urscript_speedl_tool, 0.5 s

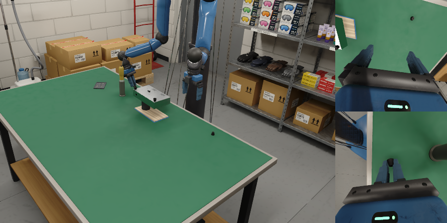R -225 931 2106, 35 90 -25, -57 0 -82, 16. L 155 714 1507, 0 100 0, 67 0 -74, 94. Base. Camera 965, 2 48 88, 100 -3 0

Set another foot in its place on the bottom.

speedl(in_tool([-0.016, 0.000, 0.019, 0.00, 0.44, 0.00]), a=5) # right
rq_move(219) # right
speedl(in_tool([0.000, 0.000, 0.000, 0.00, 0.00, 0.00]), a=5) # left
rq_move(0) # left
set_base([0.000, 0.000, 0.000])
